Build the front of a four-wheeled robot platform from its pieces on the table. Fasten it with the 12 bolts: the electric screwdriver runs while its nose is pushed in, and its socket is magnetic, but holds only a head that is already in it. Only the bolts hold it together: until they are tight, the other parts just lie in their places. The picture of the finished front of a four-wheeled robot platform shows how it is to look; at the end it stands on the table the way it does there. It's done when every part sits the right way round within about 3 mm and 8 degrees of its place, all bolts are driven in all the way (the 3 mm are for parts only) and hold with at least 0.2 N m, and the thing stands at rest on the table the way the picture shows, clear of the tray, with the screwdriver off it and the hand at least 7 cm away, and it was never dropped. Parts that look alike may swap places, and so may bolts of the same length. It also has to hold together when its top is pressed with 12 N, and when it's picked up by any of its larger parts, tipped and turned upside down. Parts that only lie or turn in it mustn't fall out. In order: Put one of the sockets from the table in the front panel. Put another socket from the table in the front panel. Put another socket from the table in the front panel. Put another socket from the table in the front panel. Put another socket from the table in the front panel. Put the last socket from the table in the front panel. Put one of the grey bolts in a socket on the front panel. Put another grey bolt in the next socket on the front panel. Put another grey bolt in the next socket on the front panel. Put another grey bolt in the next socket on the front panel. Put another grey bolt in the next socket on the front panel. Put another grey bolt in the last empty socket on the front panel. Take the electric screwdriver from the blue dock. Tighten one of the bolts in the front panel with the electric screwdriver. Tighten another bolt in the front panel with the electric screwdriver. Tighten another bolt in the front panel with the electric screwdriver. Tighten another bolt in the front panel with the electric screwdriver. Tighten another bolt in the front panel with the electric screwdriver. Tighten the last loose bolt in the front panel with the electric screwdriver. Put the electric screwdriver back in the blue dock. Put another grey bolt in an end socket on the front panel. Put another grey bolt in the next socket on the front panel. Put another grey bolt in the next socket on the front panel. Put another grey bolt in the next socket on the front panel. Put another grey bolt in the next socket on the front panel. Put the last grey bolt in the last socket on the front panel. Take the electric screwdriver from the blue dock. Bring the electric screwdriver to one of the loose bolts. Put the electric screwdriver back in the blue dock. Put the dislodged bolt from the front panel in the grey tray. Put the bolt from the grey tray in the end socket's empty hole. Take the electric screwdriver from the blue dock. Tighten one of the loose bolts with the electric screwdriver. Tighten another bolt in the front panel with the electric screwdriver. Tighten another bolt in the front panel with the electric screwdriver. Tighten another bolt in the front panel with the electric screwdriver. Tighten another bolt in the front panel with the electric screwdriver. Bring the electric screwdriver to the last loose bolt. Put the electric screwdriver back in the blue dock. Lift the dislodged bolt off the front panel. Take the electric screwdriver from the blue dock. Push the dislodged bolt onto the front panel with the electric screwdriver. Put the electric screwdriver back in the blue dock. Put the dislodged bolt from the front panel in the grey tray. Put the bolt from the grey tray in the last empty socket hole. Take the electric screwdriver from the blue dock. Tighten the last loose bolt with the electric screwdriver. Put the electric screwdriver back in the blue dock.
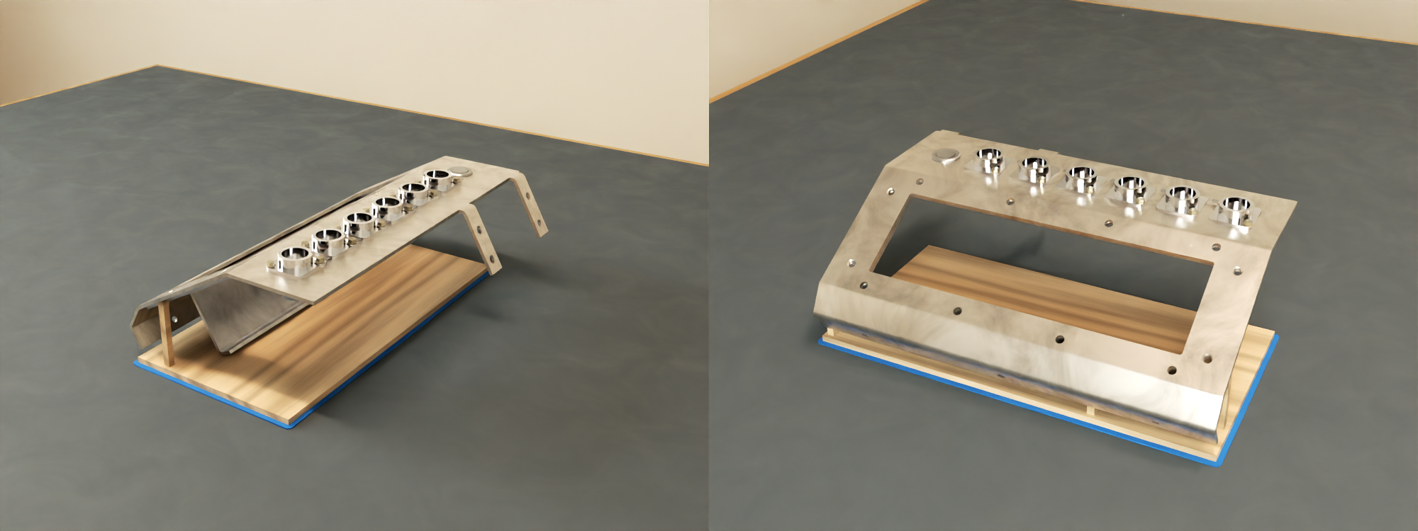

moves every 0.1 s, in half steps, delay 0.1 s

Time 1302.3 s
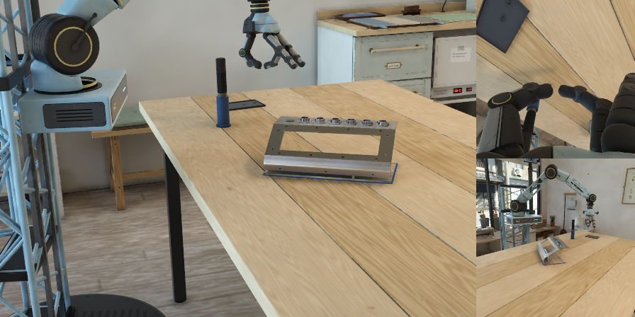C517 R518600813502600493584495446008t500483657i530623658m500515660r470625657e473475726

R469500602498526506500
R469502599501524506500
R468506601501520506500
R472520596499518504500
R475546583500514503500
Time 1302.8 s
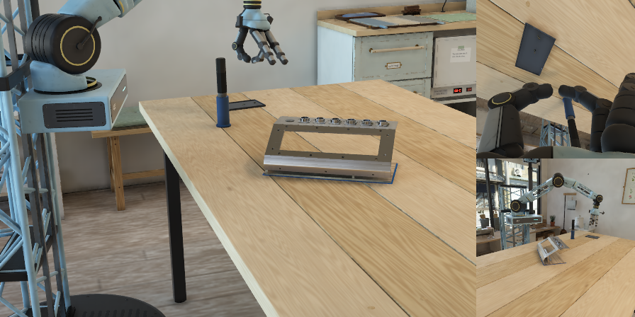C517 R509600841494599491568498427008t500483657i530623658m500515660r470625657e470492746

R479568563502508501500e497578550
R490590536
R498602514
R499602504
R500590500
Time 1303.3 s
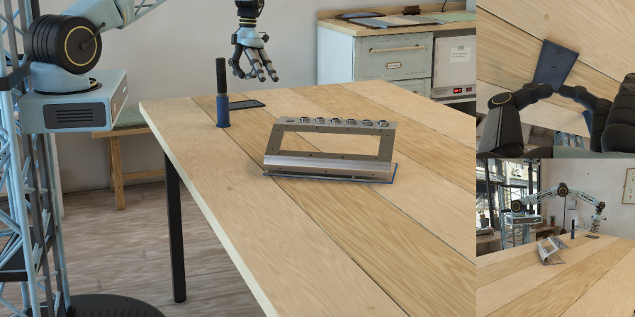C517 R504620855491599491563498422008t500483657i530623658m500515660r470625657e469513760

R498568499
R497542497
R498516499
hold
hold
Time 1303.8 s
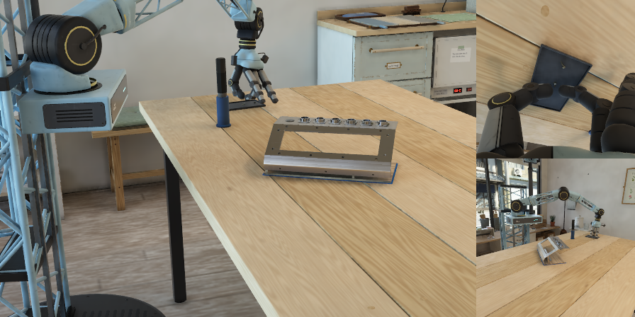C517 R504635855492599491563499423008t500483657i530623658m500515660r470625657e470521763

hold
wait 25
Rt500501500
R498508499i500501499m500499500r500499501
R497516497i500499501m500498499r500495504
R496520499i500497502r500493506
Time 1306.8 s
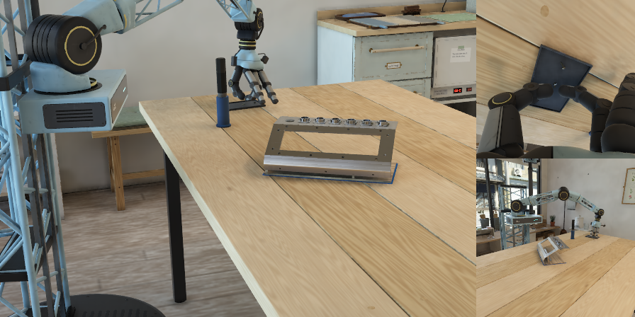C517 R504636855492599491563499423008t500484657i530623658m500515660r470624657e470521763

R497514500t500501500i500497503r500493506
R500508500m500499500r500494505
R501506498i500495504
Rt500499500i500502498m500501501r500504496
Rt500500501i500505495m500500501r500509493
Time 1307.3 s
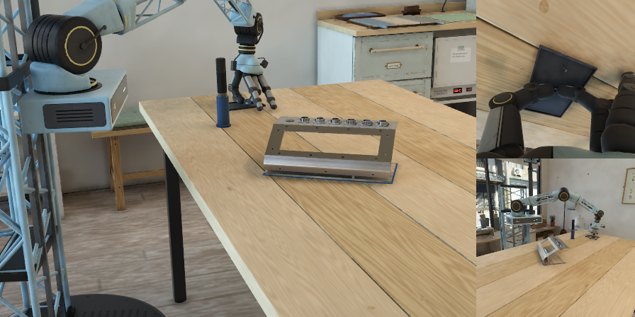C517 R503640855492599491563499423005t500485657i530618662m500513659r470616664e470522763

Ri500504496
R500500500i500504496
hold
R500500500i500502499
hold
hold
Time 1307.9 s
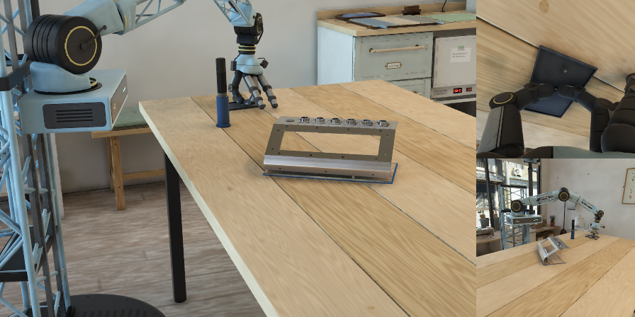C517 R503640855492599491563499423005t500485658i530625656m500513660r470625657e470522763

hold
Rt500499500
Rt500502500m500497500
Rt500505500m500495500
Rm500495500
Rt500504500m500496500
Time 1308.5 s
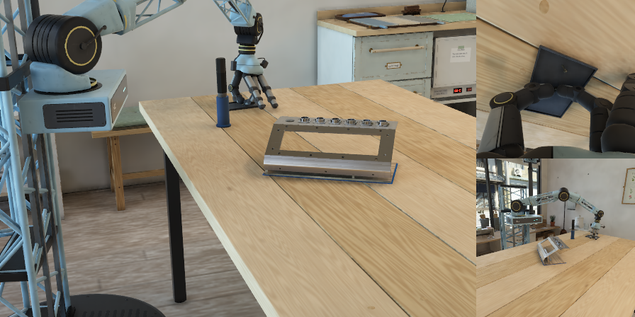C517 R503640855492599491563499423002t500486658i530625657m500511660r470625657e470523763

Rt500500499i500499501m500498498r500498501
Ri500497503r500496503
Ri500496504r500494505
Ri500496504m500498499r500495504
Rr500495504
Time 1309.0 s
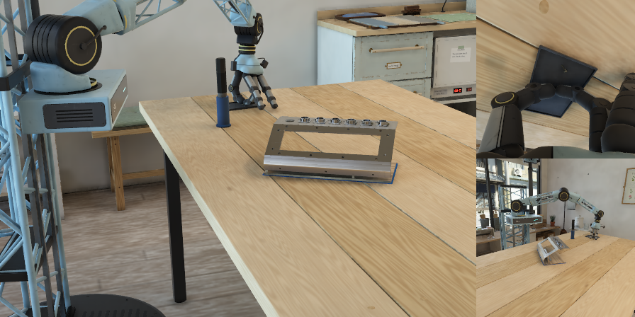C517 R503640855492599491563499423000t500487658i530623659m500510660r470621660e470523763

Ri500498502r500495504
hold
hold
hold
Rr500499501
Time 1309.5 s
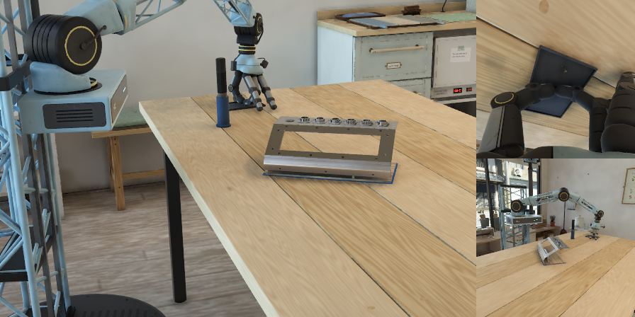C517 R503640855492599491563499422000t500487657i530619662m500510660r470615665e470523763

R500496500
R498488499
R493482496502504494500e501470490
R481484489506514484500
R469488482509520476500
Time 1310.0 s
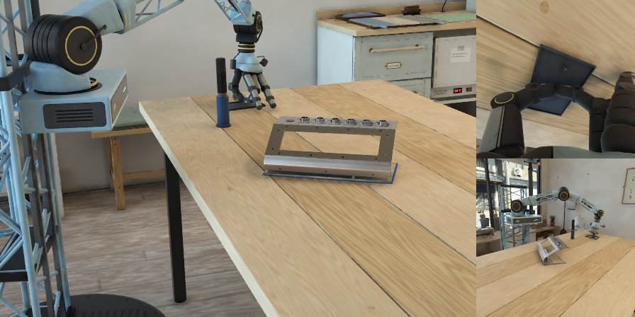C517 R503638855493599492562498422000t500487657i530618663m500510660r470614666e470520762

R463490479512524471500
R461494478510526466500
R460498479507526467500
R460500482506522471500
R464502483504514480500
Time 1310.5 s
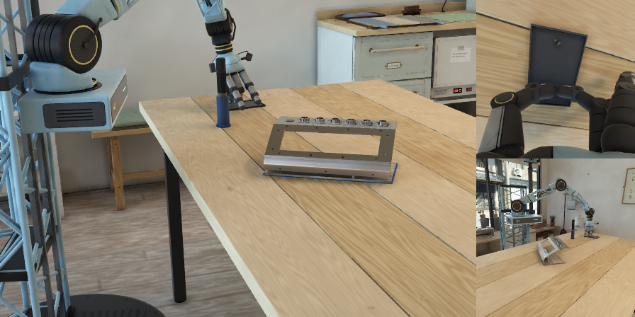C517 R494636850519598500542492410000t500487657i530618663m500510660r470614666e453497763

R472506484501506490500
R484508492498502496500
R494510495e484504510
R497506497
hold
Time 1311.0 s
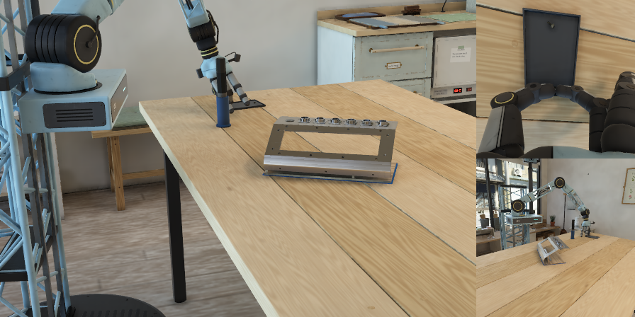C517 R489638847528596500535490407000t500487657i530618663m500510660r470614666e442492766

hold
hold
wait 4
R498502499t500501499i500500499r500499500
R498504499r500499501
R497504497i500500499r500498501
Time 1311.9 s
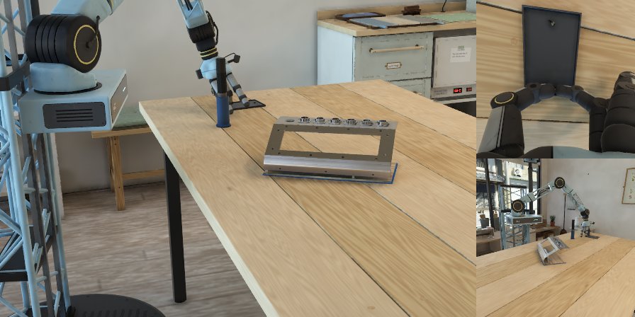C517 R488639847528596500535489407000t500487657i530616664m500510660r470613666e441493767

R496502499i500502498r500498501e488498505
R494500498
R494500498r500499501e482496506
R498498496i500505496
R497498497
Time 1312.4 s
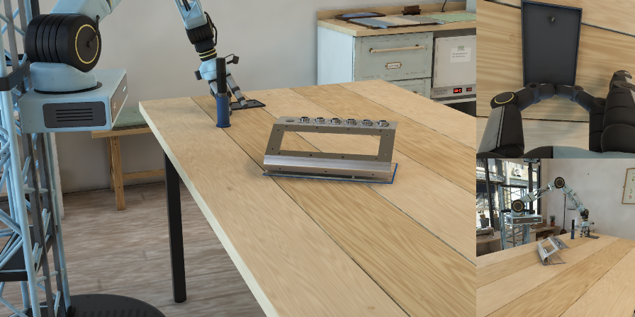C517 R487639846528596500535489407000t500487657i530611668m500510660r470611667e439492768

R497498497
R497498497
R497498497
R498498496
R498498496
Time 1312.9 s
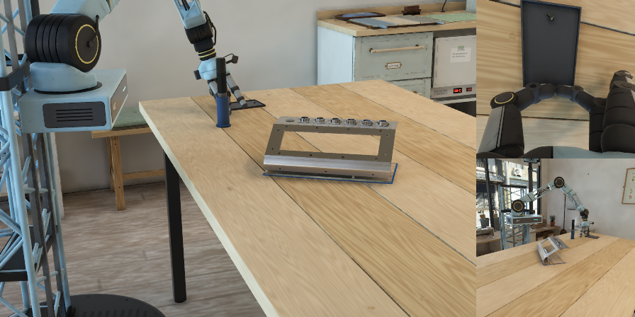C517 R487639846528596500535489407000t500487657i530612668m500510660r470611668e438491768

R497498497
R497498497
R497498497
R495496496
hold
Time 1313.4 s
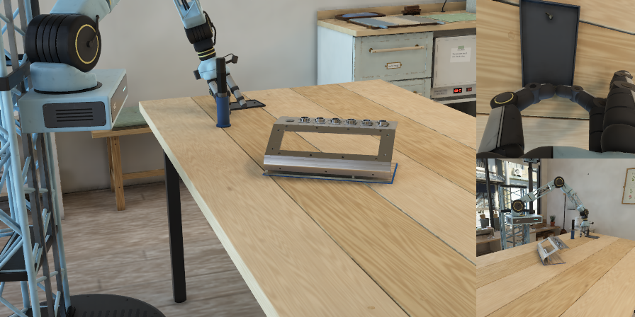C517 R486638845528596500535489407000t500487657i530612668m500509660r470611668e437491768

R500498500
R500498500t500501500m500498499
R500496500
R500492500
R502488501
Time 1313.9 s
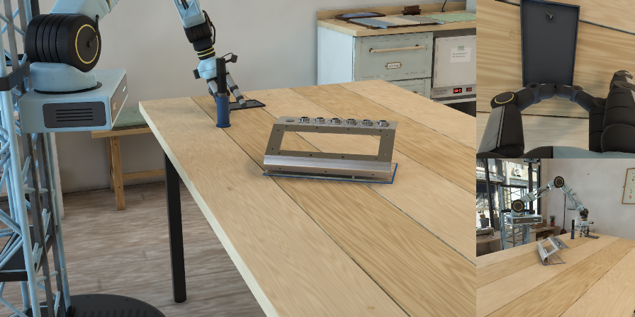C517 R486638845528596500535489407000t500487657i530612668m500509659r470611668e437490767

R503484503
R509484505
R516488508
R516494508
R512496507
